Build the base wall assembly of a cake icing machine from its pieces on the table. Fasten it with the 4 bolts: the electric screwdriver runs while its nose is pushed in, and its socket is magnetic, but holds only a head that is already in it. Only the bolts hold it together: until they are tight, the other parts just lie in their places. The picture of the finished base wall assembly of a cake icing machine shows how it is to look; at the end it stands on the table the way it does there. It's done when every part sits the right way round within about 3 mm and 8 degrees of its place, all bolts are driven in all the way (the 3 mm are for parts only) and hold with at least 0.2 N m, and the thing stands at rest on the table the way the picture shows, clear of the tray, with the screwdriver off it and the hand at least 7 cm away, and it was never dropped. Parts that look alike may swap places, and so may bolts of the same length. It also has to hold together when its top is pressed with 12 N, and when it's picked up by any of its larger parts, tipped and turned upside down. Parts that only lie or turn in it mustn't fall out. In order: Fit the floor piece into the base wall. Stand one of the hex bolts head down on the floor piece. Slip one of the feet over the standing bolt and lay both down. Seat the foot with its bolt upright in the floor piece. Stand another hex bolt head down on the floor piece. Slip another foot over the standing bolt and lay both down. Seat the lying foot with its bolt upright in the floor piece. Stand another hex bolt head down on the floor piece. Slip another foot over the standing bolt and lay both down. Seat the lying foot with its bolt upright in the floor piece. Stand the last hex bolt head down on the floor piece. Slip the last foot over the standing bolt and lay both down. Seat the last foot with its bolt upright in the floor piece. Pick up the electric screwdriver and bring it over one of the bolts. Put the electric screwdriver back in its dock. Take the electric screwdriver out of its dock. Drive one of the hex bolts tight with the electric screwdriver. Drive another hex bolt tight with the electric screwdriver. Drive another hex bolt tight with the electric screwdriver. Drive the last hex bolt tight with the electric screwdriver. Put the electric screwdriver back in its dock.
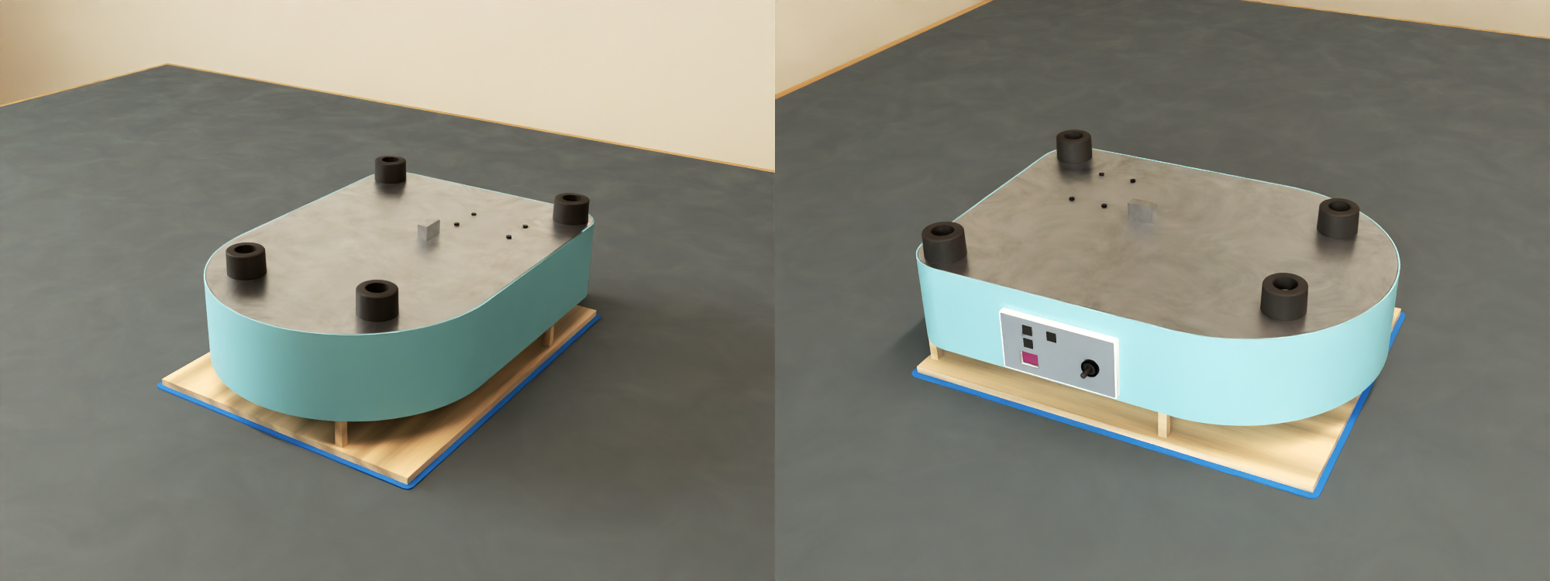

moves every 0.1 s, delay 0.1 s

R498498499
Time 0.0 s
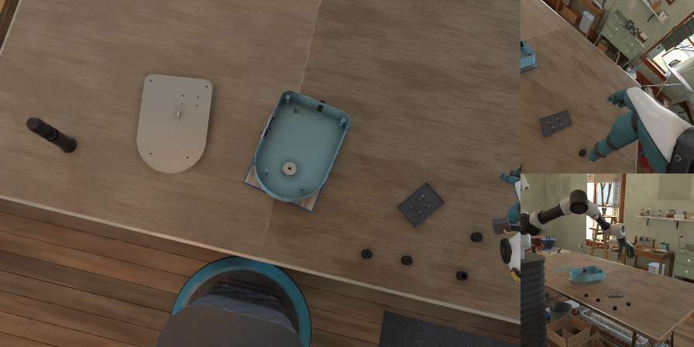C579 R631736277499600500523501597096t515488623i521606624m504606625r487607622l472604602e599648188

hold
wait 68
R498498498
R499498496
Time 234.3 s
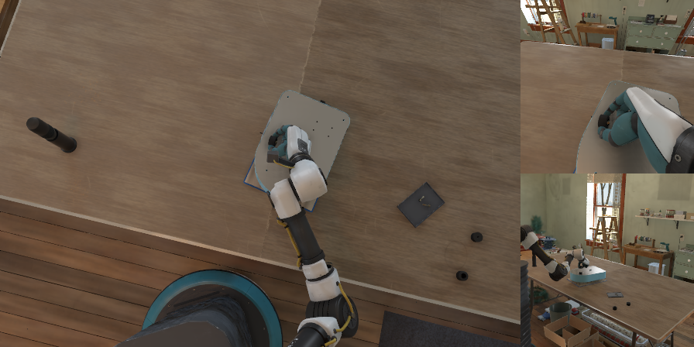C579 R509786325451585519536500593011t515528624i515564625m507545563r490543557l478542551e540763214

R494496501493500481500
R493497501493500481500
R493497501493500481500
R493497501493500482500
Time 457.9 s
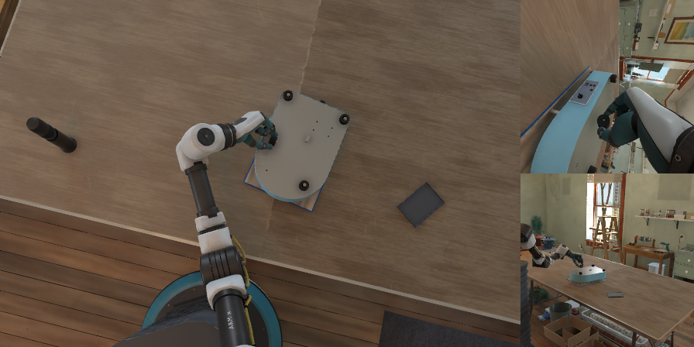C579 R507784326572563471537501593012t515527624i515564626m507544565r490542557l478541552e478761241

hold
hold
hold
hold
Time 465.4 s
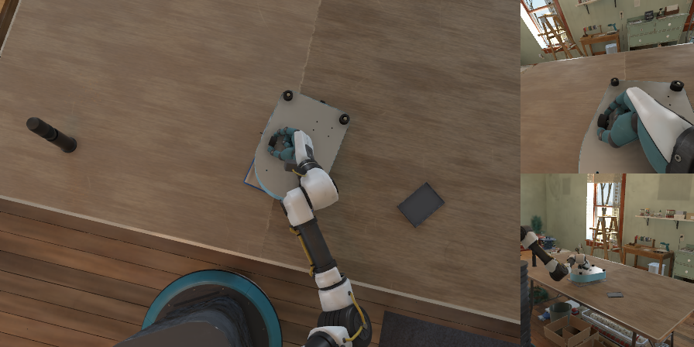C579 R510786325432568527538500593015t515525624i515567626m506544574r490540566l479539559e547760208

Rt500504500i500493500
Rt500502500i500495499
Rt500507498i501492497m500500497r500500497l500500498
Rt501507498
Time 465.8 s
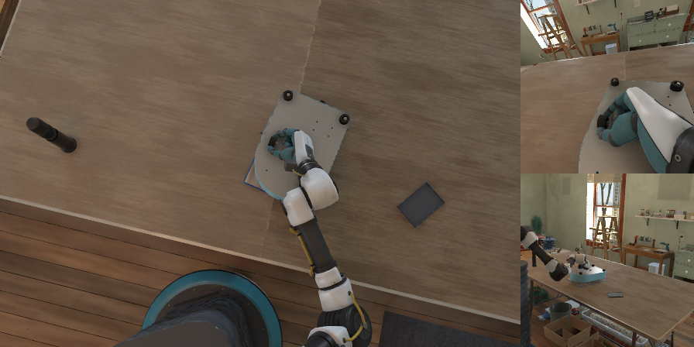C579 R510786325432568528538500593013t515526625i515564626m506544574r490540566l479539559e547760208

Rt501511498i501491498m500500497r500500497l501500497
Rt501510498m500500497r500500497
Rm500500497r500500497l500500498
Rm500500497r500500497l500500498
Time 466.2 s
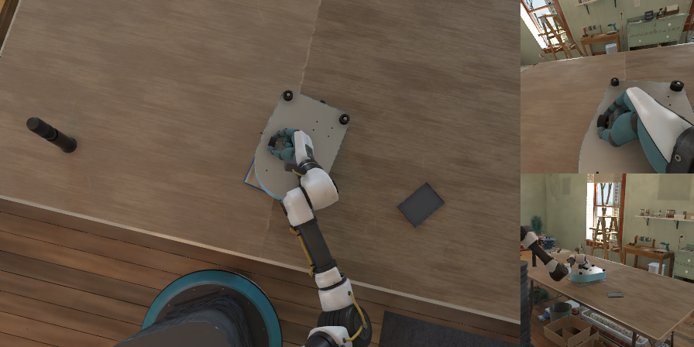C579 R510786325432568527538500593012t515527624i515564626m506544570r490540562l479539556e547760208

Rm500500497r500500497l500500498
Rm500500497r500501498l500501498
Rm500500497r500501498l500501498
Rm500500497
Rr500501499l500501499
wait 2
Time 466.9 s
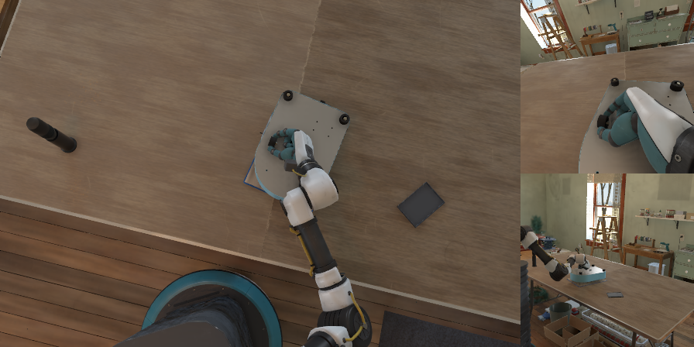C579 R510786325432568527538500593012t515527624i515564626m507544564r490542558l479541552e547760208

hold
R499498499500500499500t501511497i502488496
R497498500499500496500t501517495i503483494
R496496500497500492500t501519495i503481494r499501499l500500499
R495494501495500487500t502519495m500501499
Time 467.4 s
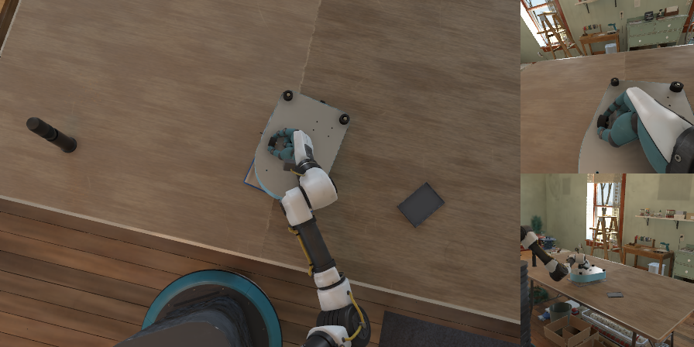C579 R510786325434571527538500593011t515527624i515563626m507544564r490542558l479541552e546760209

R494494501493500484500r500501498
R494494502493500482500i503481493
R494494501492500481500
R494495501492500480500
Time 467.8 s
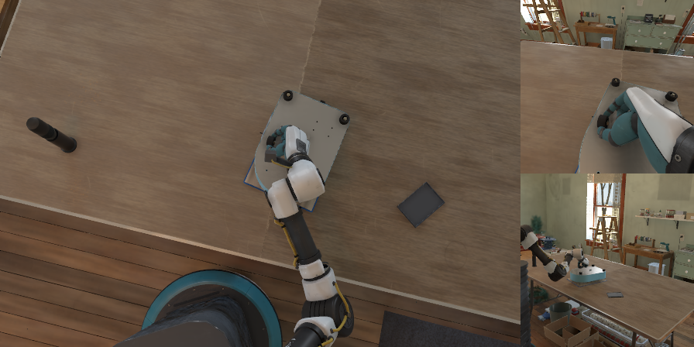C579 R509785325452585520538500593011t515527624i515563626m507545563r490543556l478541551e538764214

R494496502492500480500
R493497502493500481500i503482494
R493498502492500481500
R493498502492500480500
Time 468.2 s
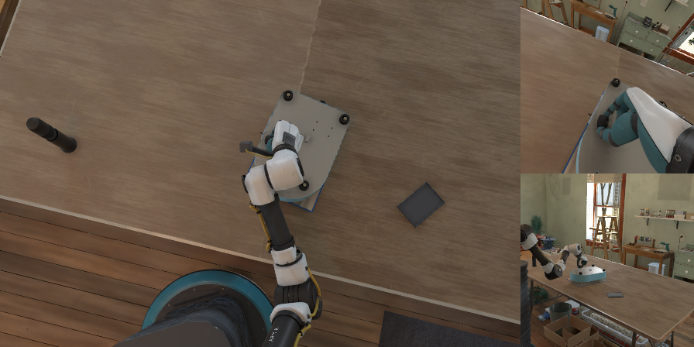C579 R507785326476596510538500593011t515527624i515563626m507545563r490543556l478541551e522769223

R493498502492500480500
R493498501493500480500
R493498501493500480500
R493497501492500481500
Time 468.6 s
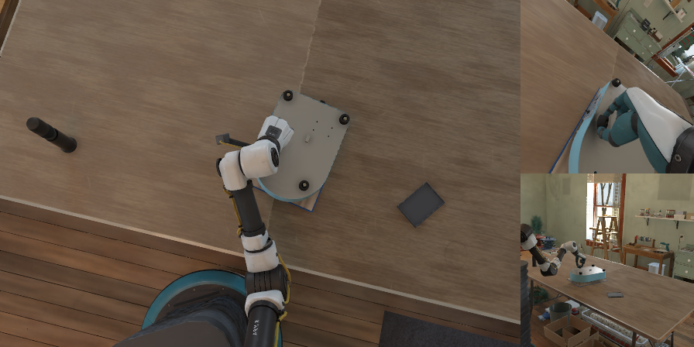C579 R506785327502600499538500593011t515527624i515563626m507545563r490543556l478541551e504769231

R493496501492500481500
R494494501492500481500
R495493501493500480500
R496492501493500480500
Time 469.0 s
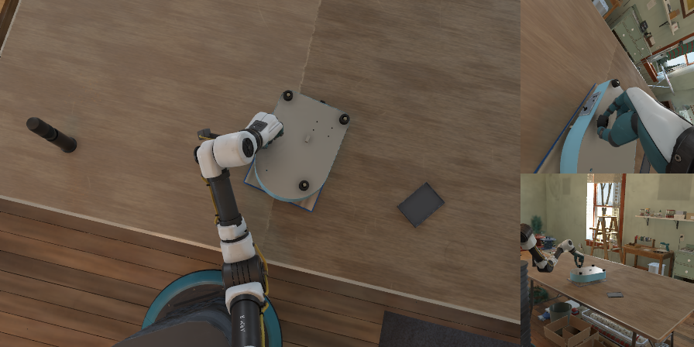C579 R505784327525596489538501593011t515527624i515563626m507545563r490543556l478541551e490766236

R496493500492500481500
R496493499492500481500
R496493499493499481500
R496493498494496483500
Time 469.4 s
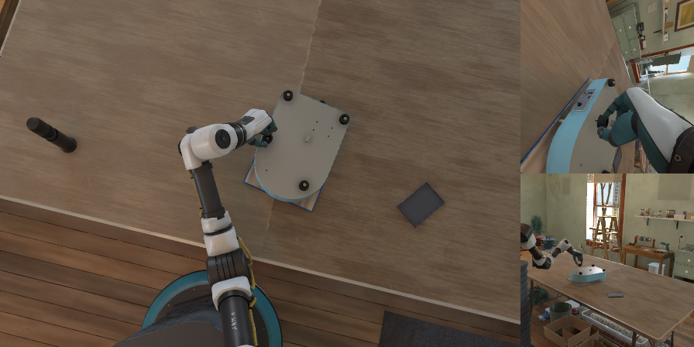C579 R504781327552583478538501593011t515527624i515563626m507545563r490543556l478541551e481762240

R497494495495493486500
R498495490497487491500
R498497486499482496500
R499498484500480499500
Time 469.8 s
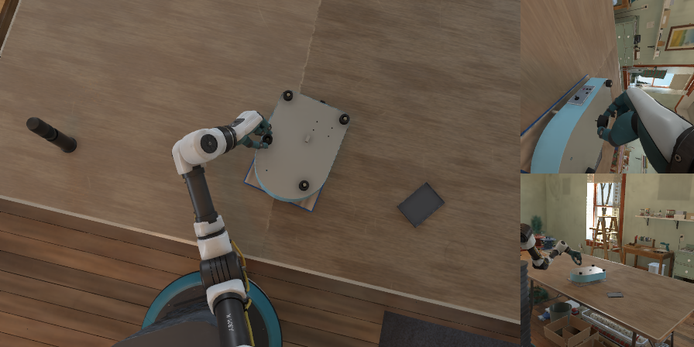C579 R504779326566572480529501596011t515527624i515563626m507545563r490543556l478541551e478764237

R500499484501480500500
R500499485500480500500
R499499484500479500500
R500499484500480500500
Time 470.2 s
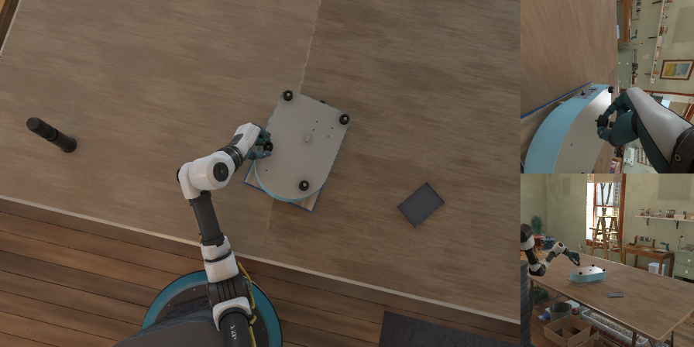C579 R504779320570572502497500600011t515527624i515563626m507545563r490543556l478541551e481772225

R500499484500480500500
R500498485500480500500
R500499484500480500500
R500499484500480501500
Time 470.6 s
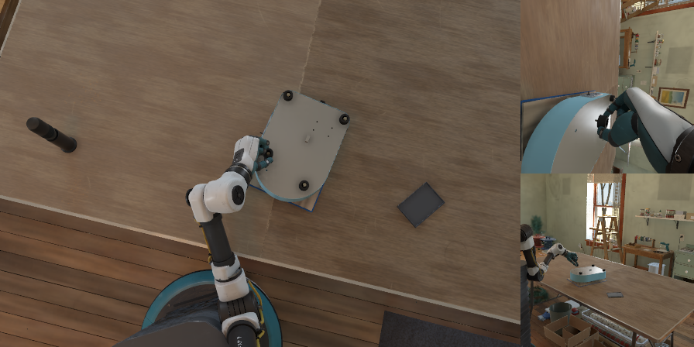C579 R504779315567571521469500595011t515527624i515563626m507545563r490543556l478541551e487778214

R500499484500480501500
R501499485500479500500
R502499485500480500500
R502499486500481500500
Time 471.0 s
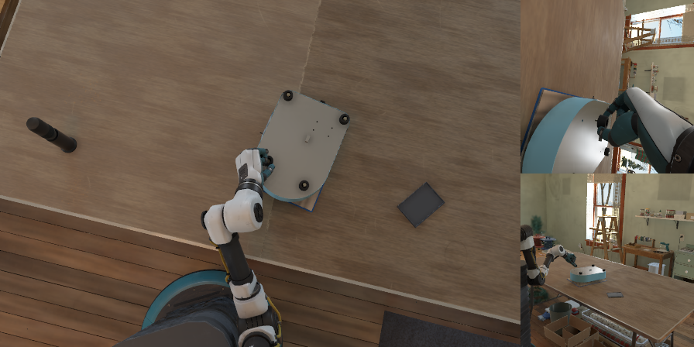C579 R504779310558572539444500583011t515527624i515563626m507545563r490543556l478541551e499781205

R501499487500484500500
R500502491500488500500
R499505494500493501500
hold
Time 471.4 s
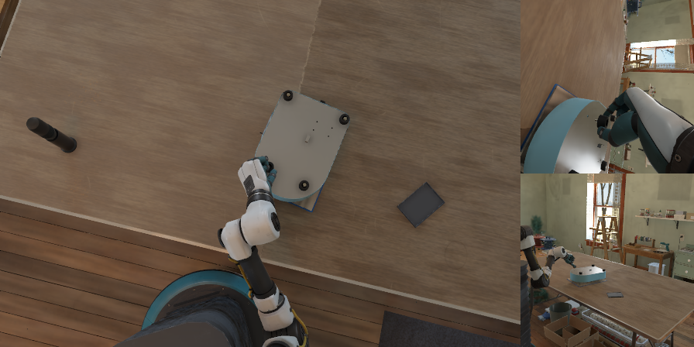C579 R505780306549571550428500569011t515527624i515563626m507545563r490543556l478541551e515779199

R499501499
hold
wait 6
Rt502519494
hold
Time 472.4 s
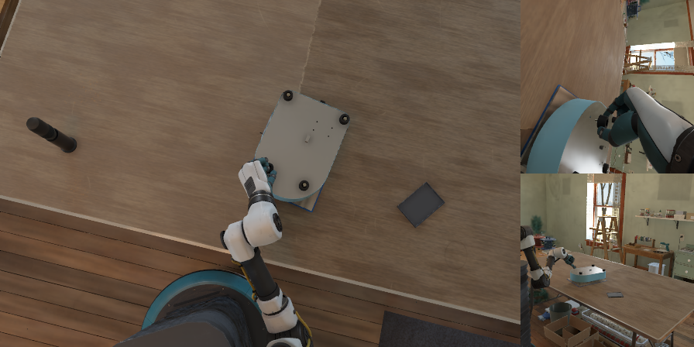C579 R505781306548572551427500569011t515527624i515563626m507545563r490543556l478541551e517779197

hold
hold
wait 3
R498501499t501516496i502484495
R495505498501500499500t501514497i502486496
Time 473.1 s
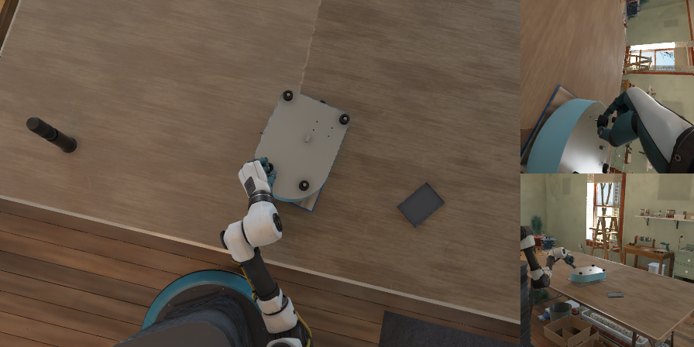C579 R505781306548572551427500569011t515528624i515563626m507545563r490543556l478541551e517779197

R494508498t501512497i502488496
R495508499501500499500t501511497i502489497
R498506500
R500503501t501510497i502490497
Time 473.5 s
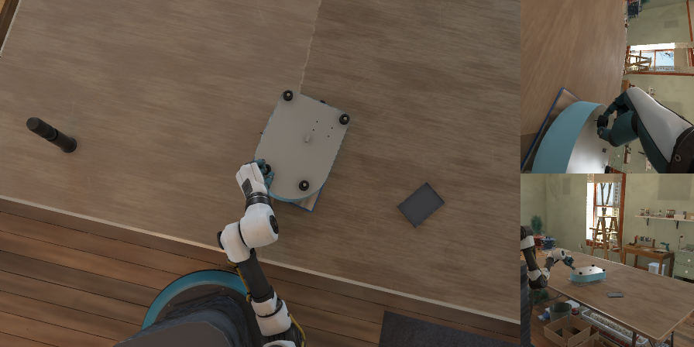C579 R503785305548571551427500569012t515527624i515563626m507545563r490543556l478541551e514780195

R500501502t501510498i501490497
R500500502t501509498
R500499502i501491498
Rr500500501
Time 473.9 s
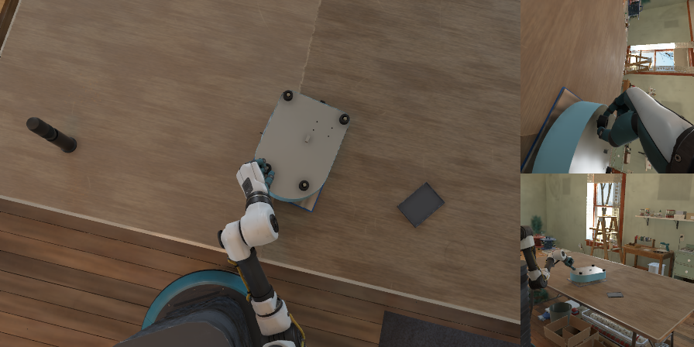C579 R503786306548571551427500569012t515527624i515563626m507545563r490543556l478541551e513780195

R499499500
R498499498
Rm500499501
R499498498
